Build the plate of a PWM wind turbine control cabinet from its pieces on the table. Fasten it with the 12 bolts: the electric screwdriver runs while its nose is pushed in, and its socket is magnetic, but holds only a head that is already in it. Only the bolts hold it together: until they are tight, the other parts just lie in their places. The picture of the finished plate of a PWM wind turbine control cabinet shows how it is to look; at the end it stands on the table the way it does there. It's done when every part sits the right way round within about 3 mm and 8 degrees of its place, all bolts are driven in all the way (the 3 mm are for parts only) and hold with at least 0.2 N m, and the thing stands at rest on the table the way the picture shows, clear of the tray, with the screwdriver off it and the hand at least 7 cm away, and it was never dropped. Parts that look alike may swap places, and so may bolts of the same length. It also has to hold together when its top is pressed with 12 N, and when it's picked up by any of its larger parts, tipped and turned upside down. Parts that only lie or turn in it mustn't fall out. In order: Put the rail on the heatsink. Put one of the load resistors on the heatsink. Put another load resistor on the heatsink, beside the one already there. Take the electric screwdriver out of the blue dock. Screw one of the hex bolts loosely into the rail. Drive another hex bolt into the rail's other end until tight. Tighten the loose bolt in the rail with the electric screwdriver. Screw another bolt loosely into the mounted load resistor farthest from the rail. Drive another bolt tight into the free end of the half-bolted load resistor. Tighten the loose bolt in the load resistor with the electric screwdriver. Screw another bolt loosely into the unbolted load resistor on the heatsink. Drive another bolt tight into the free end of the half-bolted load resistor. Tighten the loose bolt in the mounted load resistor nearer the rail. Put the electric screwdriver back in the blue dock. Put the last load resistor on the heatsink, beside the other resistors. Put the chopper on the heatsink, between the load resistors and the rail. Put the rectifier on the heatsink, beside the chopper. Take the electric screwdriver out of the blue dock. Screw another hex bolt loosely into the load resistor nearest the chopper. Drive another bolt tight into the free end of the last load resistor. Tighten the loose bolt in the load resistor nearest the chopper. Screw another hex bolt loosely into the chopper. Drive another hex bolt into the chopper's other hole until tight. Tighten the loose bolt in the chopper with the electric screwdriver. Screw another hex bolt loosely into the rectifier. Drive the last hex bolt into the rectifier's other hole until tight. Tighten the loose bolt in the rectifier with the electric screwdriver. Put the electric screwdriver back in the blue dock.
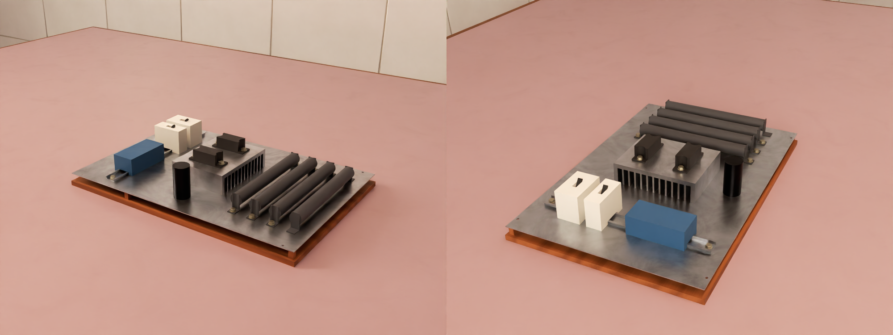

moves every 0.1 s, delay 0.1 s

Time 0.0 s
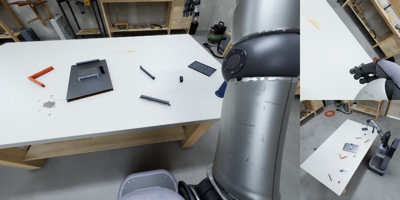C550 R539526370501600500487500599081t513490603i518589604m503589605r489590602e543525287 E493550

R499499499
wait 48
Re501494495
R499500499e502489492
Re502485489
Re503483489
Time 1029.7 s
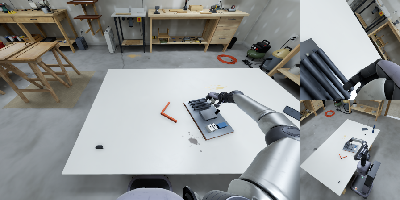C550 R605647366500600506474494596009t513524604i513554606m506537561r492534555e599579274 E500550

Rm500500502
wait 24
B500496500
B499489500
B498480500
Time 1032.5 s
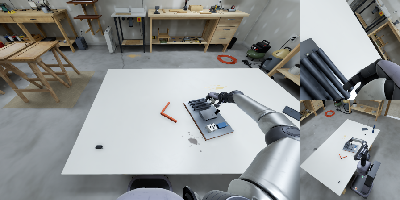C550 R605647366501600506474494596009t513524604i513554606m506537562r492534555e599579274 E500550

B497473500
B497466500
B497460500
B496453500
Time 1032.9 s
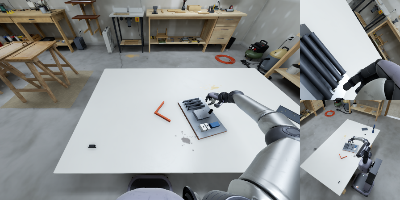C550 R605647366501600506474494596009t513524604i513554606m506537562r492534555e597579275 E500550

B495448500
B495443500
B494439499
B494435499
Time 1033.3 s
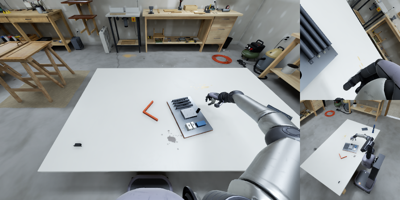C550 R605647366501600506474494596009t513524604i513554606m506537562r492534555e596579275 E500550

B494432500
B494430500
B493429500
B494429500
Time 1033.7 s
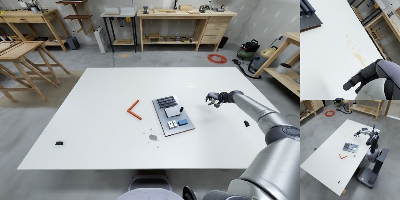C550 R605647366500600506474494596009t513524604i513554606m506537562r492534555e595579275 E500550

B494430500
B494431500
B494433500
B494436500
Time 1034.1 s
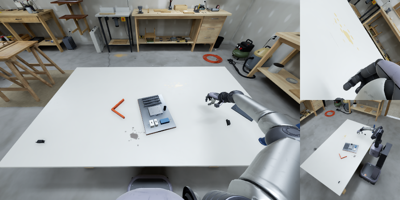C550 R605647366500600506474494596009t513524604i513554606m506537562r492534555e595579275 E500550

B494439500
B495444499
B495449499
B496455500
